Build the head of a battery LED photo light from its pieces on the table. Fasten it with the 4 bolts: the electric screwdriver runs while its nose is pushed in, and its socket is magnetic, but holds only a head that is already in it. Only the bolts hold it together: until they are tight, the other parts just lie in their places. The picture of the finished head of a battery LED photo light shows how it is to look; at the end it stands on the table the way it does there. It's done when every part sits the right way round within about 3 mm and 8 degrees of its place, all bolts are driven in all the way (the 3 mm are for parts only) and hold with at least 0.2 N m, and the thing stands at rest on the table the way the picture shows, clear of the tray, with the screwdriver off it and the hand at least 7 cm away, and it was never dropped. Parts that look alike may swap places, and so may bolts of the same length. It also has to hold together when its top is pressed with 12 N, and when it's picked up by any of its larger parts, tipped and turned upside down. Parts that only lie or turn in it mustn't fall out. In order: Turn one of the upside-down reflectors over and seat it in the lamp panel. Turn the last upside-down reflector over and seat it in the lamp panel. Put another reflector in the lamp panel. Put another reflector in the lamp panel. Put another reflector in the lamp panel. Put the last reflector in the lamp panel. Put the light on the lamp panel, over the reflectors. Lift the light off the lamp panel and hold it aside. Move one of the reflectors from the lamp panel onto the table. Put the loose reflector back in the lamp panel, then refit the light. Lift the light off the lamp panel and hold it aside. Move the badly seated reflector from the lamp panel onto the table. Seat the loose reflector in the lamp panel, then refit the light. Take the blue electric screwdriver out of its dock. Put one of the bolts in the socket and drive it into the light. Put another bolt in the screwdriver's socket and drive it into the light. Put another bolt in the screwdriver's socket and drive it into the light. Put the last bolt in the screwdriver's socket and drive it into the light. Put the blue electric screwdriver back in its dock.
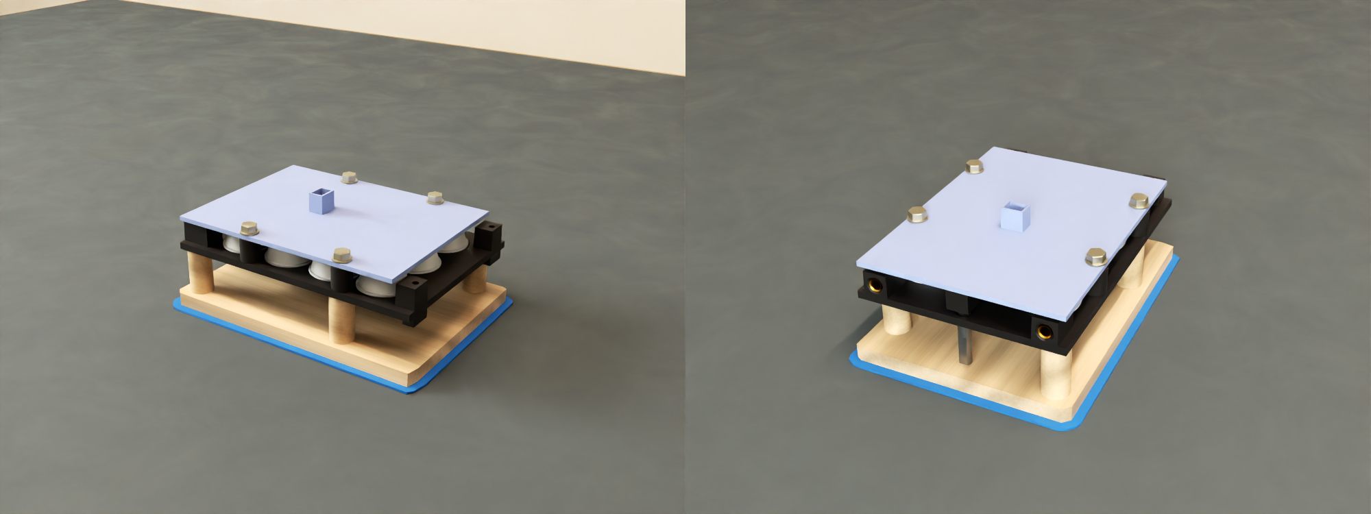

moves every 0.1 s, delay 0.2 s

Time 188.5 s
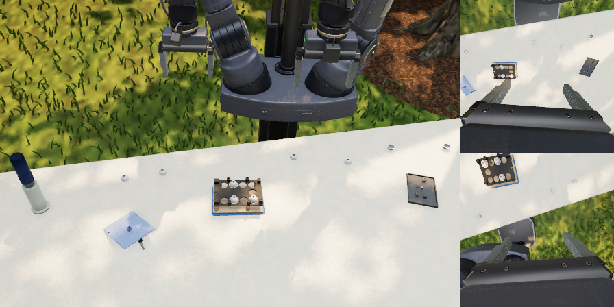C544 R469661494500600500400500506110e467590571 L552646460500600500600500495110e599590522

R501499501 L501499501
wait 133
R500497501 L501498501
R500491501e500492500 L501491501e500492500
R501483501e500482500 L500483501e500482500
R501476501e500474499 L500476501e500474500
R501473501e500472499 L501473501e500472500
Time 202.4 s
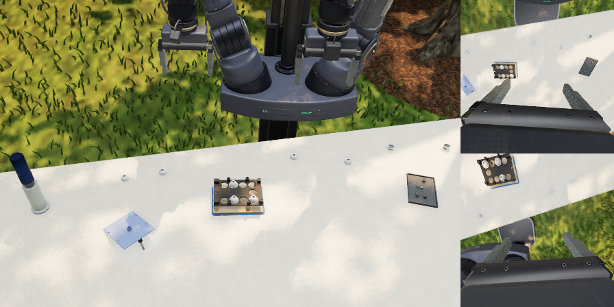C544 R468659494500600500400500506110e467589571 L552643460500600500600500495110e599589522

R501471501e500470499 L501471501e500470500
R501473501e499470499 L501473501e501470499
R501478501e498473499 L501479501e501473499
R501486501e498481499 L501487501e501481499
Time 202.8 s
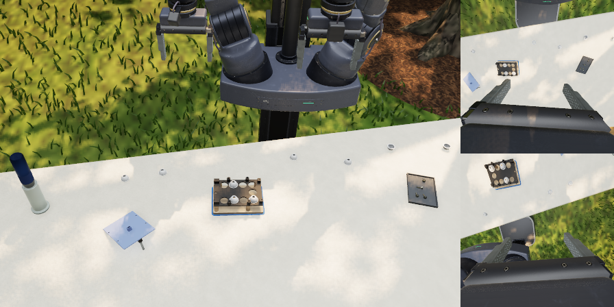C544 R469647494500600500400500506110e468579571 L552632460500600499600500494110e599579522

L500494501
hold
hold
hold
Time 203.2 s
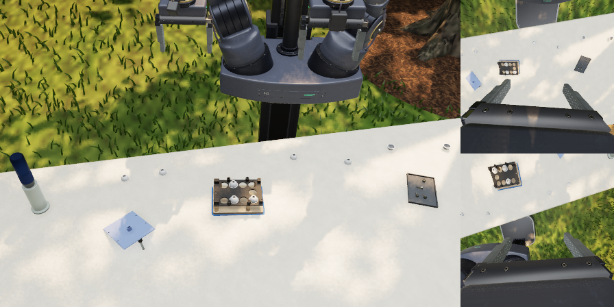C544 R469643494500600500400500506110e467571571 L552627460500600500600500495110e599571522

hold
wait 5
B500499500
B503492500
B506480500
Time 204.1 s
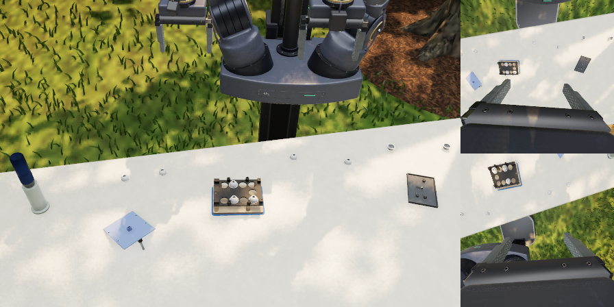C544 R469642494500600500400500506110e467572571 L552627460500600500600500495110e599571522

B511466500
B514455500
B516447501
B517443501
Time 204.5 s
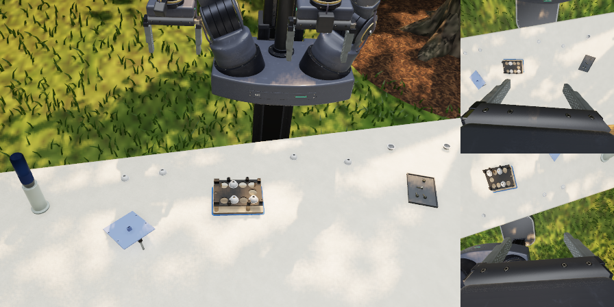C544 R459642491500600500400500506110e460572569 L542627457500600499600500495110e591571520

B519441501
B518444500
B516450500
B512460500
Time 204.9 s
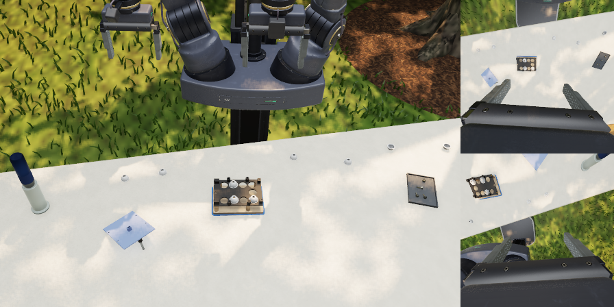C544 R434642485500600500400500506110e436572563 L517627451500600500600500495110e568571514

B508473500
R504498502 B504487500
hold
hold
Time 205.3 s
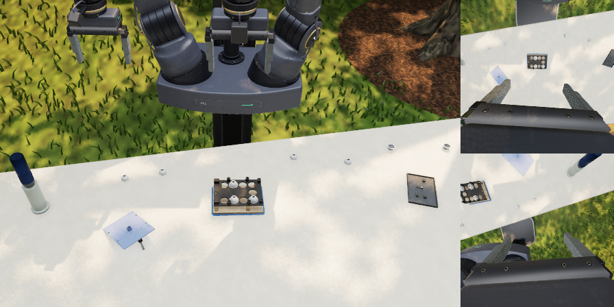C544 R418643481500600500400500506110e418572559 L501627447501600500600499495110e550571510

hold
hold
hold
hold
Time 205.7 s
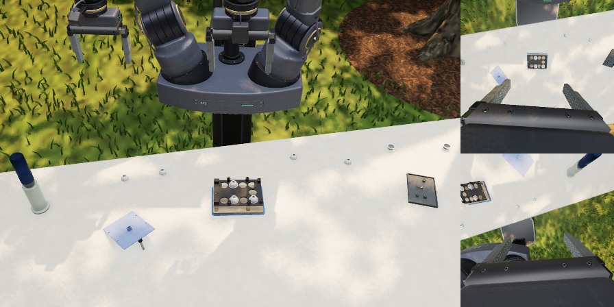C544 R418642481500600500400500506110e417572558 L502627447500600500600500495110e549571509

hold
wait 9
L503500502500500500460
L506503502500499500460
L515507504500498500460
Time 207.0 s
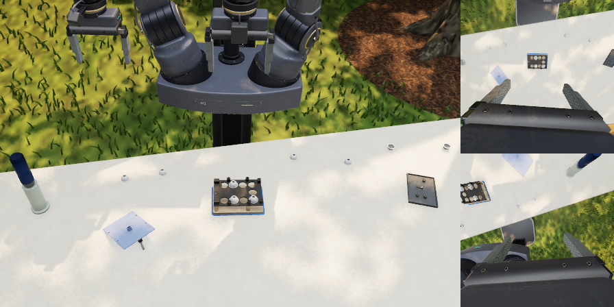C544 R418642481500600500400500506110e417572558 L502627447500600500600500495110e549571509

L528512508500497500500
L540517512500495500460
L548521515500494500460
L550522516500494500463
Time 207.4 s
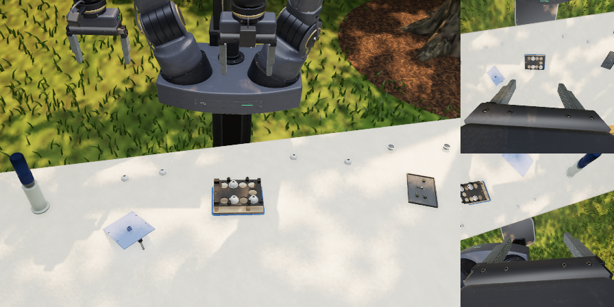C544 R418642481500600500400500506110e417572558 L507630449501600500600499497080e553570512

L552521515500494500500
L550521514500494500500
L549523515500494500500
L546522515500494500500
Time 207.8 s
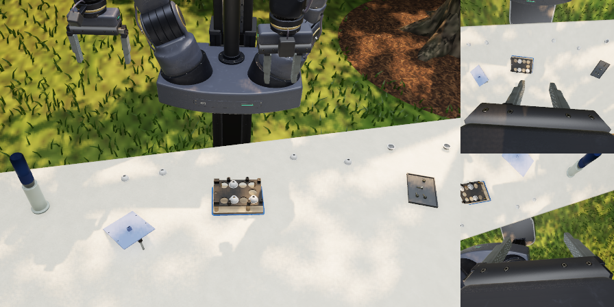C544 R418642481500600500400500506110e417572558 L528640455500600500600500506043e565569522

L547521514500494500500
L548521514500494500500
L551522517500494499500
L550523518500494499500
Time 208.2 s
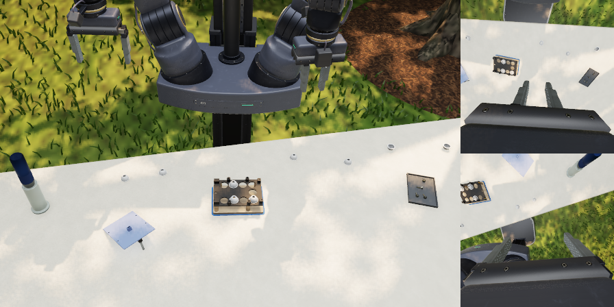C544 R418642481500600500400500506110e417572558 L548650461500600500599500515033e573570532

L548522516500494500500
L547522514500494500500
L547522514499494499500
L547523514499494499500
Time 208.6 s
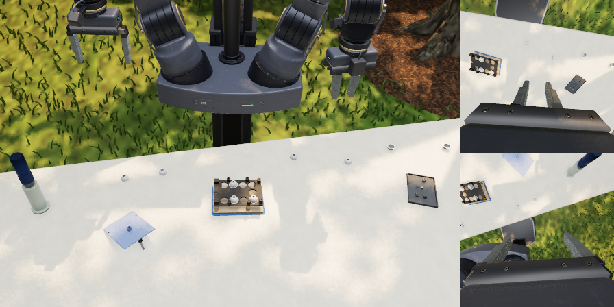C544 R418642481500600500400500506110e417572558 L570660467500600500597500524033e576570539

L547523514500494500500
L549524514500494500500
L551524515500494499500
L549523514500493499500
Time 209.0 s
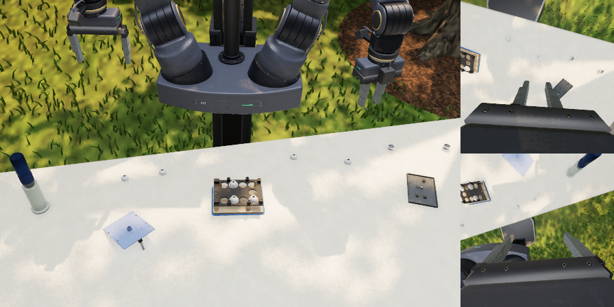C544 R418642481500600500400500506110e417572558 L590670473500600500595500532033e576570538

L547523512500493499500
L546523512500494500500
L546523514500494500500
L548524515500494499500
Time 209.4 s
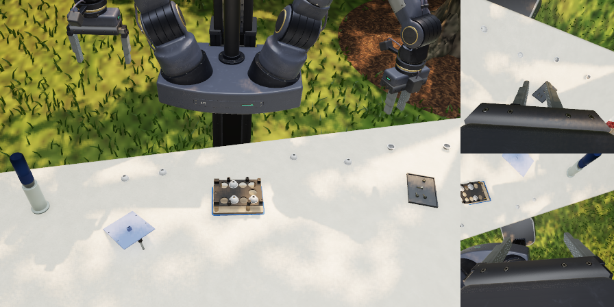C544 R418642481500600500400500506110e417572558 L611680479500600500591500541033e577571528

L547524515500494499500
L548524514499494499500
L549524514499494500500
L548522513500494500500
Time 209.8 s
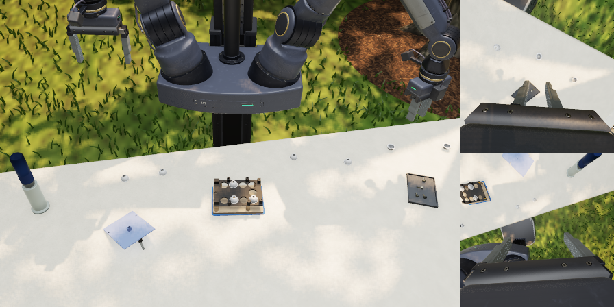C544 R419642481500600500400500506110e417572558 L631691485500600500587500549033e584578515

L546522513500494499500
L544525513500494499500
L543529514499494499500
L535534512499493499500
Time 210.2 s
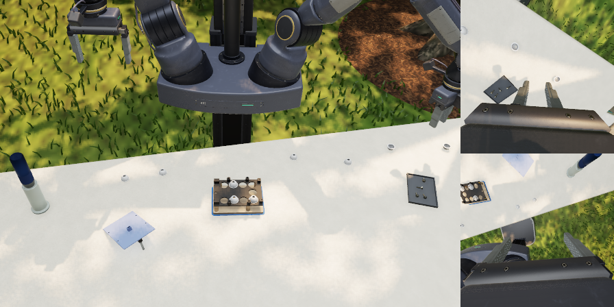C544 R419642481500600500400500506110e417572558 L652701490500600500582500557033e596590507

L523541509500493499500
L512538504500495500500e517532491
L504528500500497500500
L500515499
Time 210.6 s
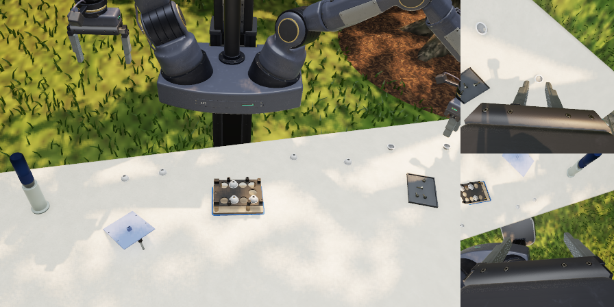C544 R419642481500600500400500506110e417572558 L667716495500600500577500564033e609605503

hold
hold
hold
L499499500
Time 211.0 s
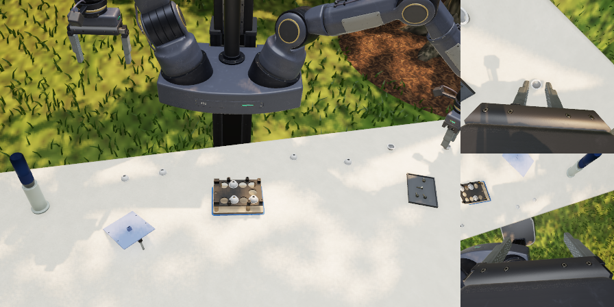C544 R419642481500600500400500506110e417572558 L668725495500600501575500566033e612612501

hold
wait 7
L500501500
L500503499
L500504499
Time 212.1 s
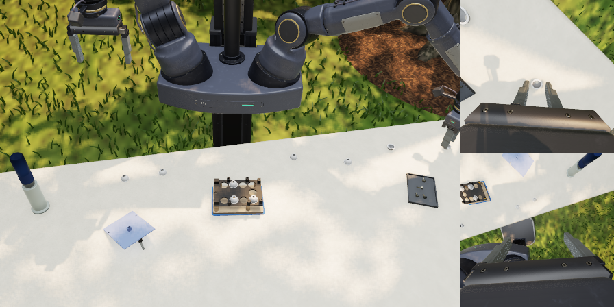C544 R419642481500600500400500506110e417572558 L668725495500600500575500566033e612612501

L500504499
L500504500
L500505501
L500505501
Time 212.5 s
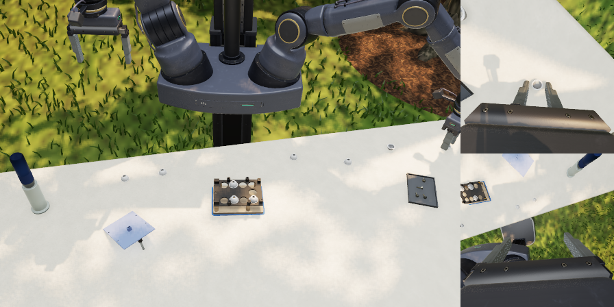C544 R419642481500600500400500506110e417572558 L669727494500600500575500566033e613614501

L500504501
L500503500
L500502500
L500501500
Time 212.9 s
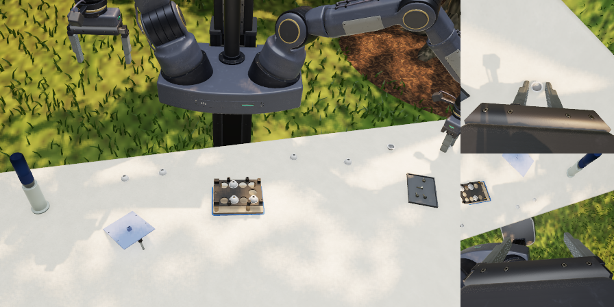C544 R419642481500600500400500506110e417572558 L669729494500600500575500566033e613615501

L499502501
L499502501
L499499501
hold
hold
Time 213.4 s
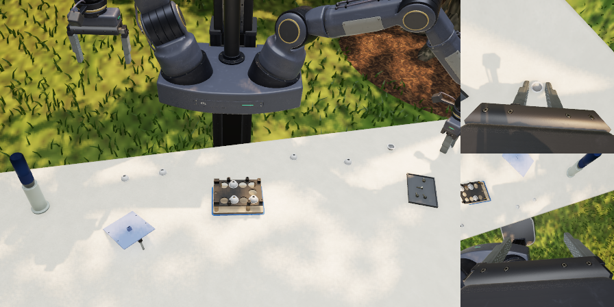C544 R419642481500600500400500506110e417572558 L669730494500600500575500566033e614616501

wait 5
L500500501499500499496
hold
L499500501500500500500
hold
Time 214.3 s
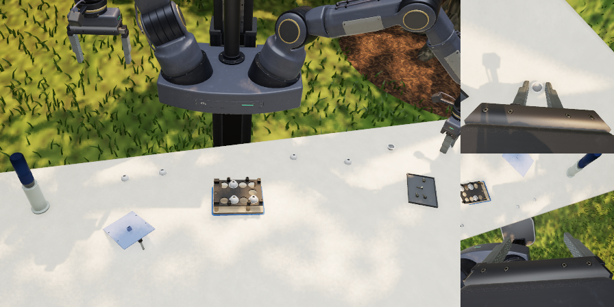C544 R419642481500600500400500506110e417572558 L669730494501600500575500566033e614616501

L500500501500500500496
hold
L500500501500500500496
hold
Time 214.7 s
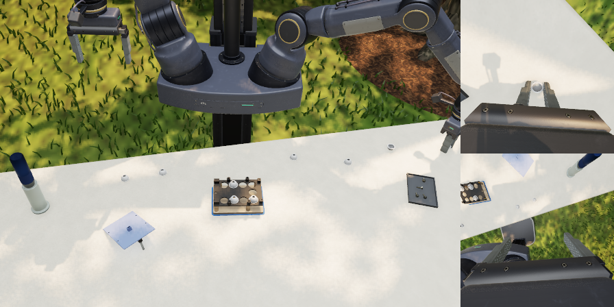C544 R419642481500600500400500506110e417572558 L669730494500600500575500566025e614616501

L499500500500500500496
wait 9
L499496501
L499486501
L498472501500500502500
L493457500500500508500
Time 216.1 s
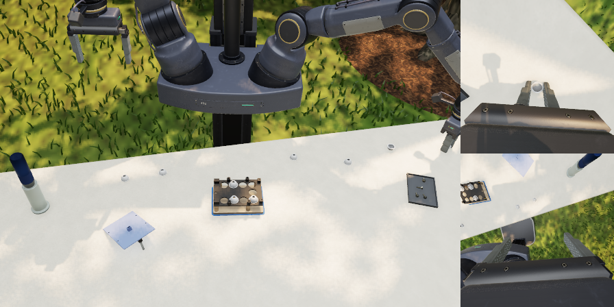C544 R419642481500600500400500506110e417572558 L669729494500600500575500566024e614616501

L484450497501500513500
L472455493501500516500
L460465490501500517500
L451474486501500516500
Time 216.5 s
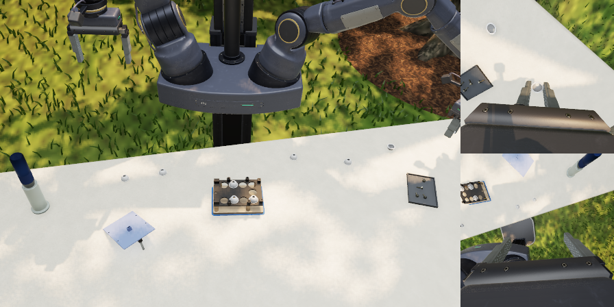C544 R419642481500600500400500506110e417572558 L664711493488599501574509566024e610607503

L447480483501500515500
L447483482501500514500
L445482483501500515500
L445482485501500515500
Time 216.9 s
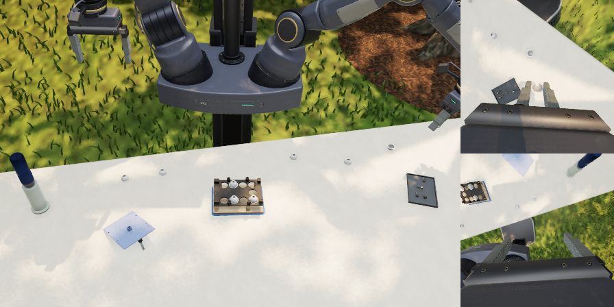C544 R419642481500600500400500506110e417572558 L644701487466594502570524567024e605600504

L445482485500500514500
L443481484500500514500
L446481484501500514500
L447480483501500514500e488492497
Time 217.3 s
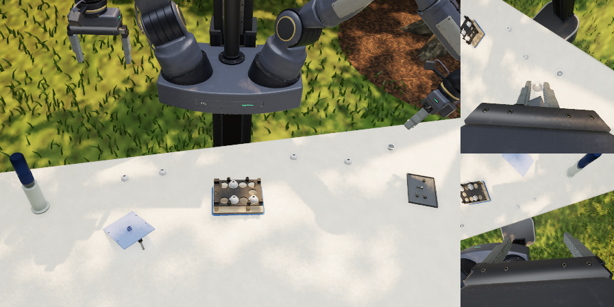C544 R419642481500600500400500506110e417572558 L621694480448585503564537567024e599594504

R502500500500499498460 L450481484501500514500
R509502496499497494460 L449482485501500514500
R519505492498494488460 L449483486500500514500
R531509486497490480460 L449482485500500514500
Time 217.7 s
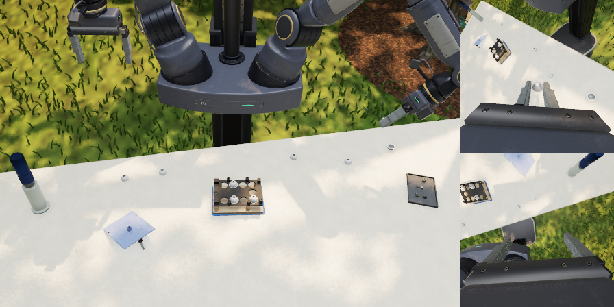C544 R419642481502600500400502504109e417572558 L599686472432573504556548568024e594590503

R540510481496488475460 L450481485501500514500
R544511478494487472461 L448481484501500514500
R545510478492487471500 L448481484500500514500
R543508479491488472500 L450481486500500514500
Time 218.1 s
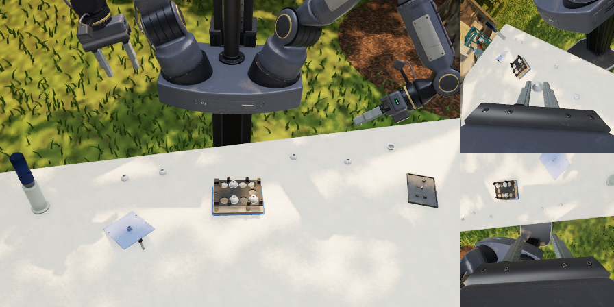C544 R434646474532595498406532489051e418571552 L577679466419558505545557568024e591588503

R543508479490488471500 L449481487501500514500
R541507478488489472500 L451481486501499514500
R541507478487490471500 L451481485501499514500
R540506479487492472500 L452482484500500514500
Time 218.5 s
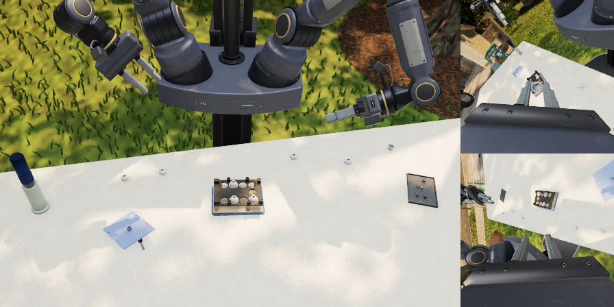C544 R452650464568573497430563467034e419571538 L556671459409540506533565569024e588587501

R540505479486493472500 L450481483500500513500
R540503478484495471500 L449480484501500513500
R540502479484496471500 L448480486501500514500e488506483
R539501482484497472500 L449482486500499514500
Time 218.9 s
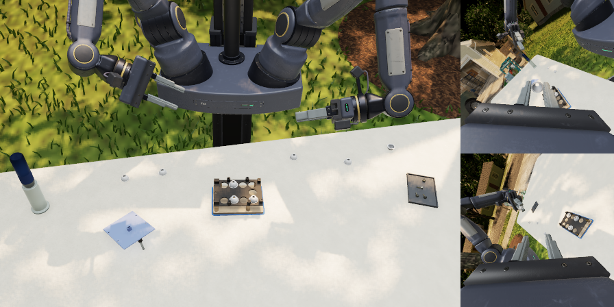C544 R469653455592539495464577447034e418576518 L534663452402521506519569570024e585589496

R538501486486498476500 L451485488500499512500
R536501490492500485500 L453489492500500508500
R535501494 L459493496500500504500
R535500496499500499500 L470496500
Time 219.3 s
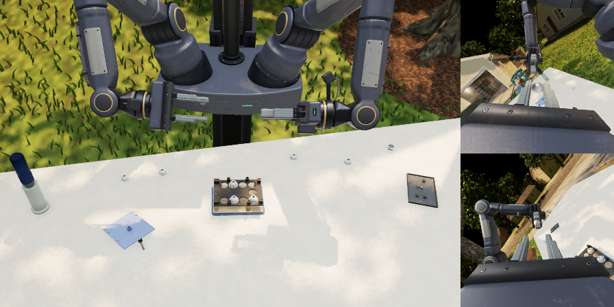C544 R485654447600502495495572431034e415589497 L513656446400503506506571571024e580592489

R532501497 L483499502500499500500
R524500498 L494500501
R517499500
R508499501 L500499501
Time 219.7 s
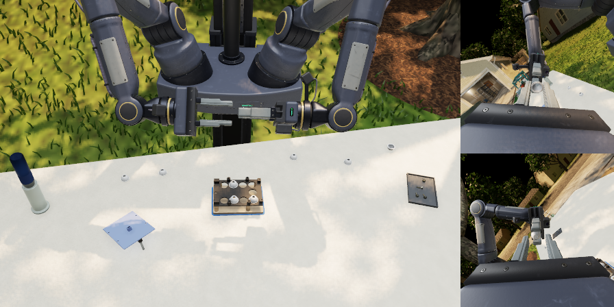C544 R499655445600500495496571430034e419593491 L501655445400500506504571571024e577592486

Re504500498
hold
hold
hold
